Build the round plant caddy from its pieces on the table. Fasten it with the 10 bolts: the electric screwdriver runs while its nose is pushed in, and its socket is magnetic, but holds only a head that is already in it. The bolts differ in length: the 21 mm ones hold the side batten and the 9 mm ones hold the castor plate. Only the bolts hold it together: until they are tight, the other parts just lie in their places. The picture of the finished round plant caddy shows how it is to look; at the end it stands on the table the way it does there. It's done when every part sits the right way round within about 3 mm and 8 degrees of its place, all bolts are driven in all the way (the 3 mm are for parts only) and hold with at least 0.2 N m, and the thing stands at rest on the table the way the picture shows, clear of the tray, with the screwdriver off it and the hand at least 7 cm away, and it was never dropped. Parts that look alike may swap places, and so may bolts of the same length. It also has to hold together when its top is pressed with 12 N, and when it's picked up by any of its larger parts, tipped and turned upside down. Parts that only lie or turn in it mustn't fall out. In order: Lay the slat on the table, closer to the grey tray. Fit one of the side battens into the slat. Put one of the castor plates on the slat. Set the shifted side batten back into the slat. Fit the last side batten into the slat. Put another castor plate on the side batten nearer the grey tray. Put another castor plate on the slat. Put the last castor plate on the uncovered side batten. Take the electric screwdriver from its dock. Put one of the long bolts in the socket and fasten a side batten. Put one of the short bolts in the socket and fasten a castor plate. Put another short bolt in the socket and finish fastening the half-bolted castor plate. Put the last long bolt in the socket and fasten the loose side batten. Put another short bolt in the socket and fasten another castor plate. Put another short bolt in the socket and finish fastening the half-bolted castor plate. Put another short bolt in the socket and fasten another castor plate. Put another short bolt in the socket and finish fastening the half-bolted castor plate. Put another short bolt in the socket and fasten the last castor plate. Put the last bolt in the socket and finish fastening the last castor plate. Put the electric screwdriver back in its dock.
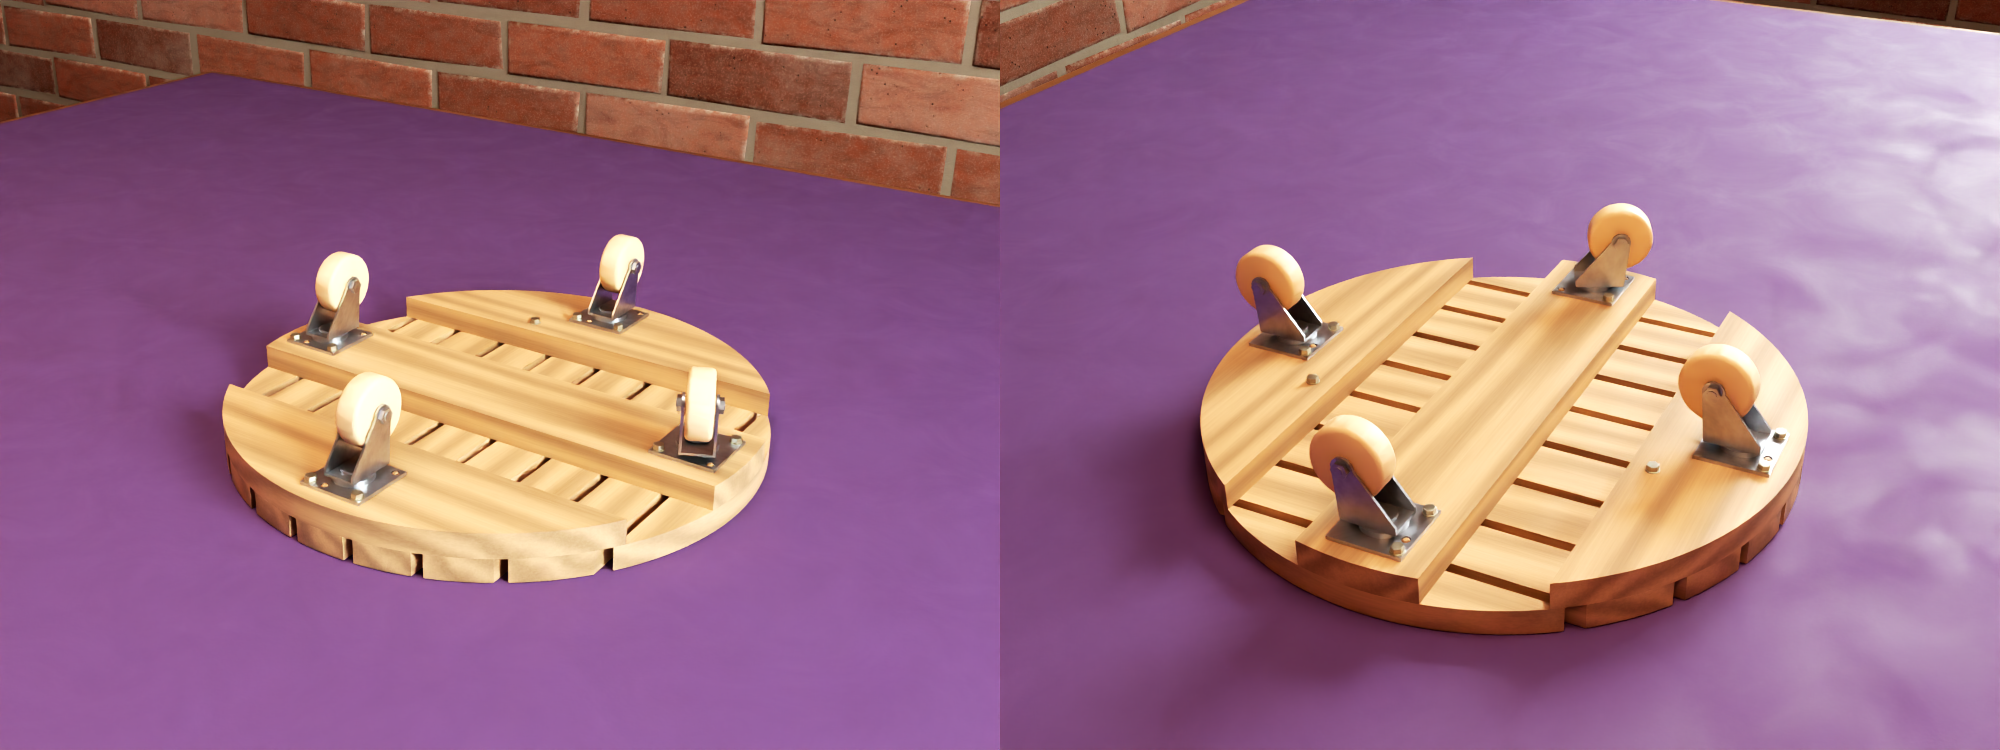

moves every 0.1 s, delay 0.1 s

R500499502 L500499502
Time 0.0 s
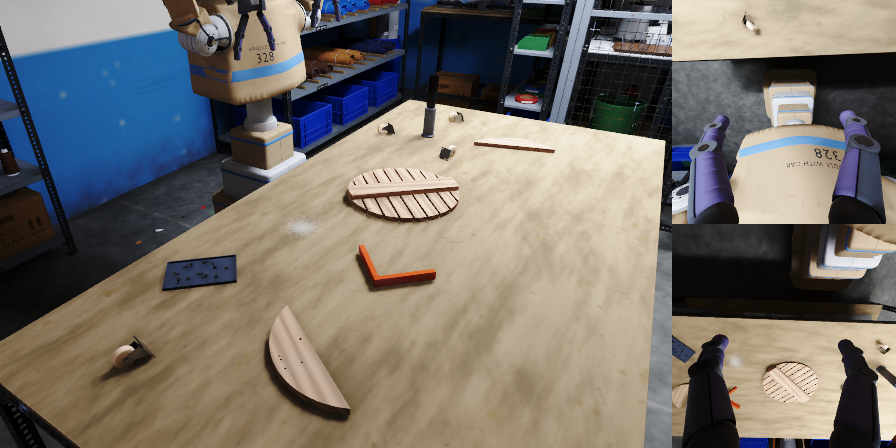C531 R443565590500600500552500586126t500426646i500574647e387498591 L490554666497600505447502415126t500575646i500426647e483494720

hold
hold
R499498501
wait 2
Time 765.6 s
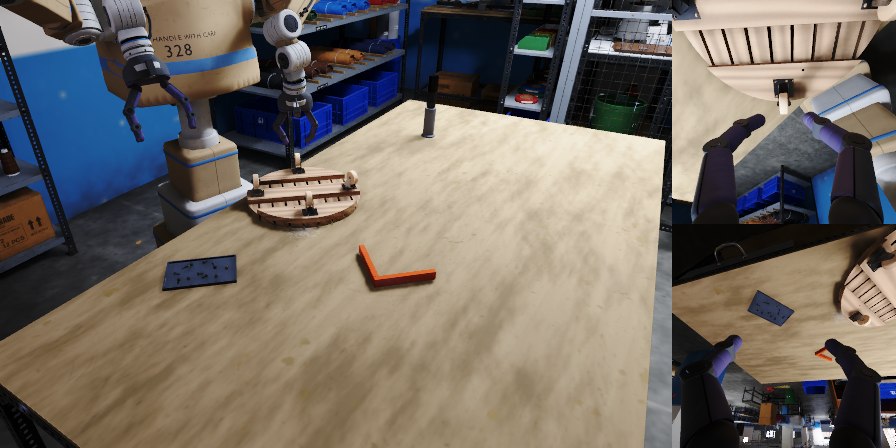C531 R410584489528591469573501568099t500442646i500557647e340511497 L471617568499597524401503483044t500531646i500470647e482520601

R500471502e502482497 L499472502
R500471502e502475499 L500471502e500477499
R500473502e502474499 L500473502e500478498
R500478502e502479498 L500479502e500481497
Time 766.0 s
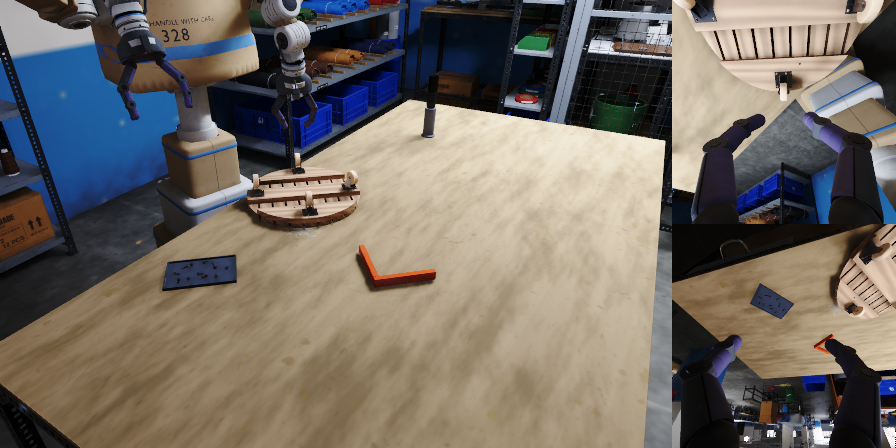C531 R410571489528591469573501568099t500442646i500557647e341504497 L471605568499597523401503483044t500531646i500470647e482510602

R500485501e502486497 L500486502
L500492501
hold
L500499502
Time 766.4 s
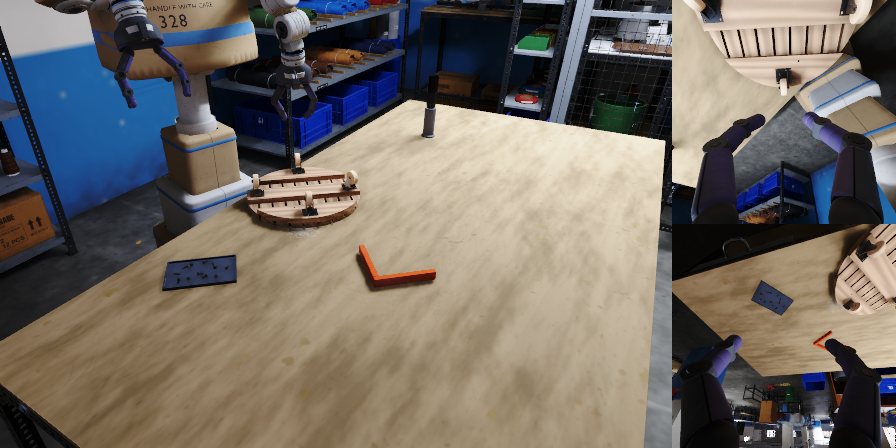C531 R410567489528591469573501568099t500442646i500557647e341497496 L471601568499597524401503483044t500531646i500470647e482503601

hold
hold
hold
R500498502
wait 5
L502498503499498499500
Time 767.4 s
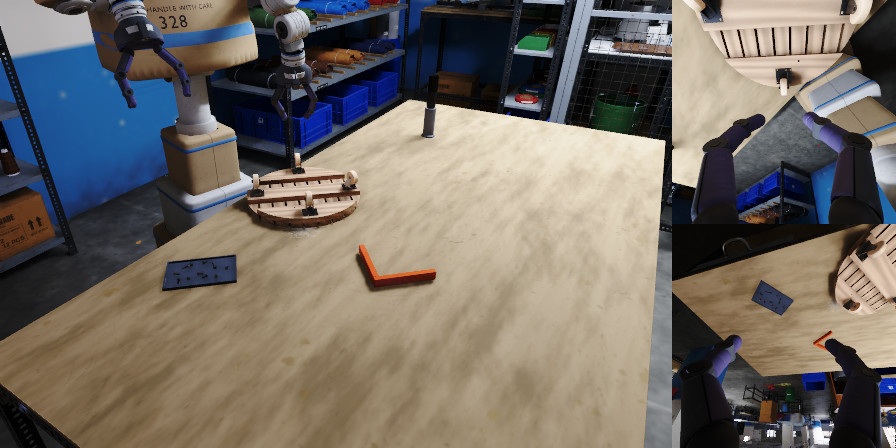C531 R410567489528591469573501568099t500442646i500557647e341497496 L471601568499597524401503483044t500531646i500470647e482503602

L505498506499495499500
L510498511499490498500i500499500
L516498515499484496500
L522497519499477495500t500501500
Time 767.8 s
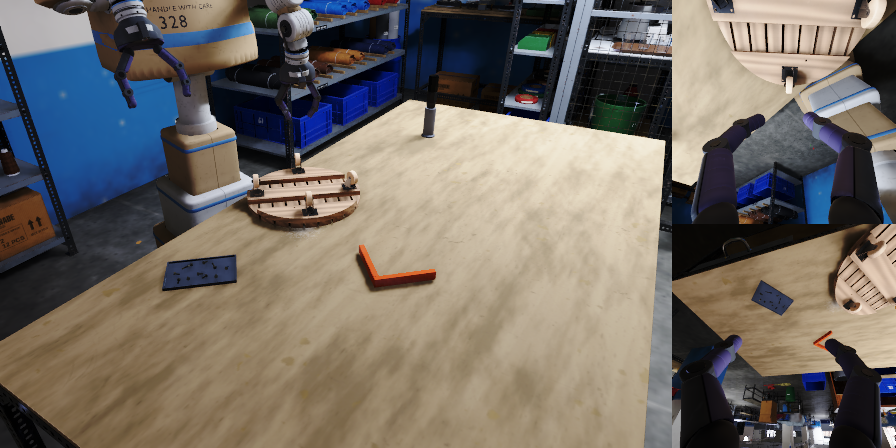C531 R410567489528591469573501568099t500442646i500557647e341497496 L474600571499597522404506472045t500531646i500470647e485503604

L528496523498472494500i500499500
L534496525497468493500t500502500i500499500
L537497524497466493500i500499500
L540497524497464493500i500498500
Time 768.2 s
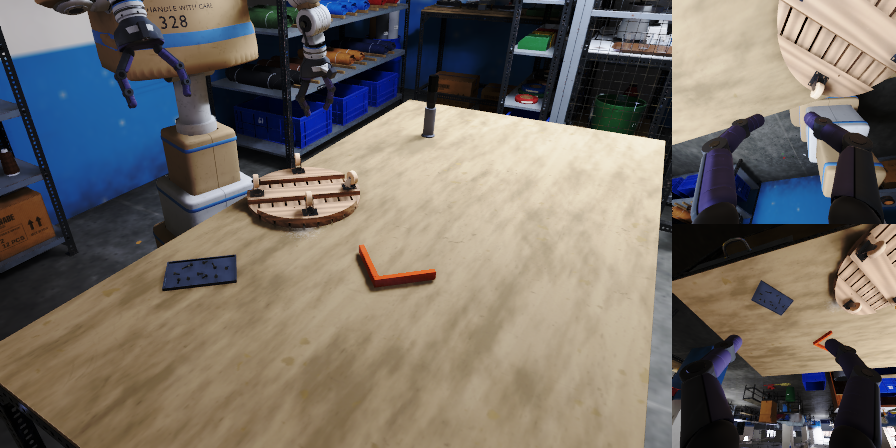C531 R410567489528591469573501568099t500442646i500557647e341497496 L487599580499598518427512433047t500532646i500469647e495503614

L539496523497465494500t500501500
L540496524497465494500t500501500i500498500
L542496525496464494500t500501500
L540495527496465494500t500502500
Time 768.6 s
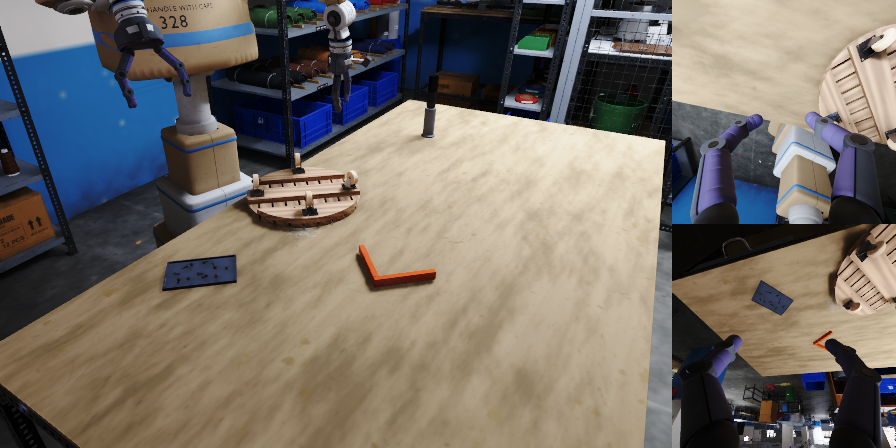C531 R410567489528591469573501568099t500442646i500557647e341498496 L505598590500599513473512404050t500533646i500467647e505504628

L538495529496465495500i500499500
L537495531495464495500i500498500
L535494533495466495500
L533494536495465496500t500501500i500498500
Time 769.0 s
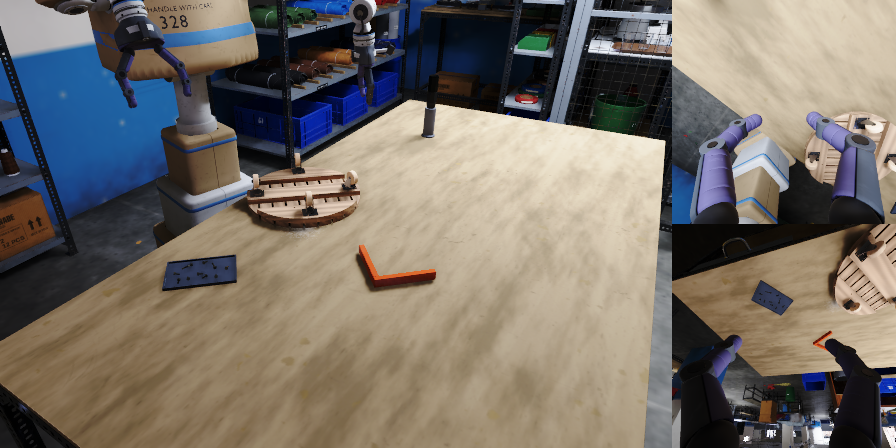C531 R410567489528591469573501568099t500442646i500557647e341498496 L521597602502600506527506404053t500535646i500466647e511505645

L532494537495464496500
L530493537494464497500t500502500
L527493536494466497500i500499500
L526493537494465497500i500498500
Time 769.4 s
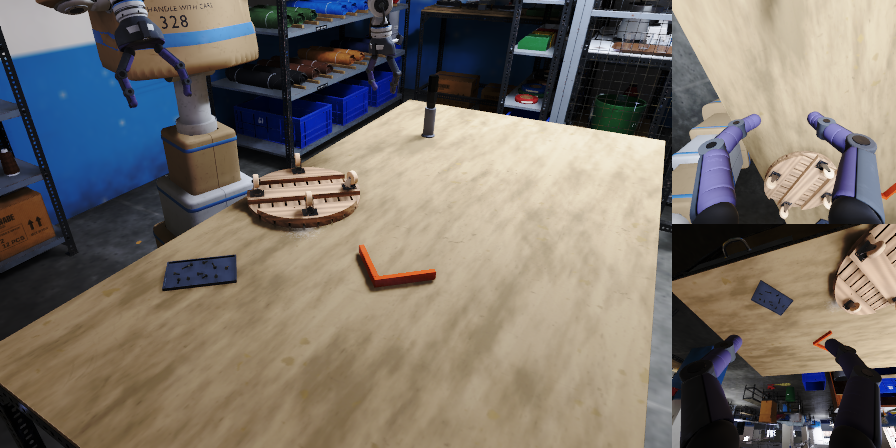C531 R410567489528591469573501568099t500442646i500557647e341498496 L535594618505600499573496432055t500536646i500465647e513508662

L523493536494465498500t500501500e497503530
L522493534493465499500t500501500
L524492532493465499500t500501500
L525493532493465499500t500501500i500499500
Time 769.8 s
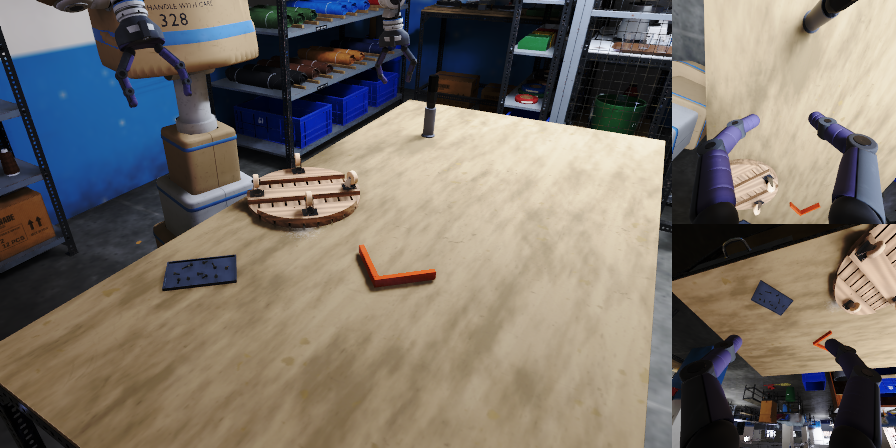C531 R410567489528591469573501568099t500442646i500557647e341497496 L547592633509599492598490481058t500537646i500463647e511510678

L526493530493465499500
L528492530492465499500
L529492530492465500500
L530493530492466501500
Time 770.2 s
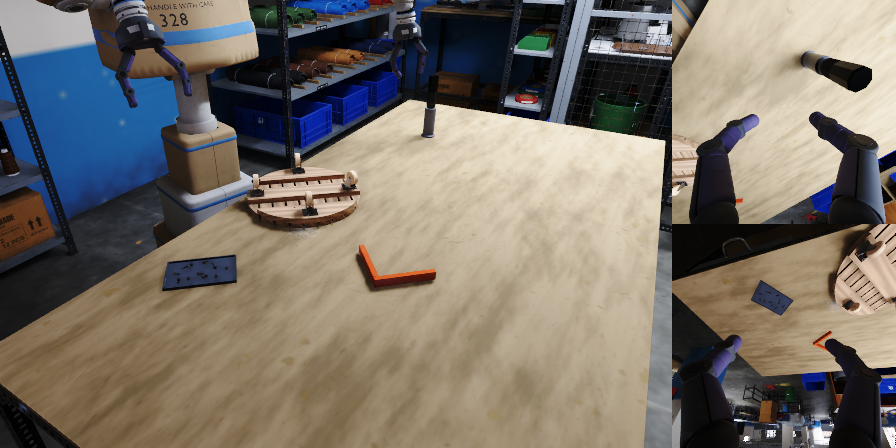C531 R410567489528591469573501568099t500442646i500557647e341497496 L560589646515598487593490534059t500538646i500463646e509513686

L530493529492467501500
L527494526493470500500
L522495522494475500500
L515495515496482500500
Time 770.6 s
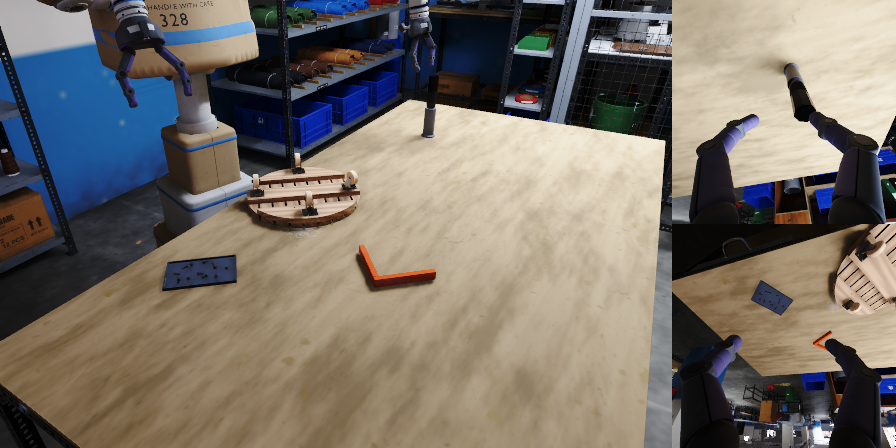C531 R410567489528591468573501568099t500442646i500557647e341497496 L573587658520597484566499575059t500538646i500463646e510513684

L509496510497488499500
L505497506499493499500
hold
hold
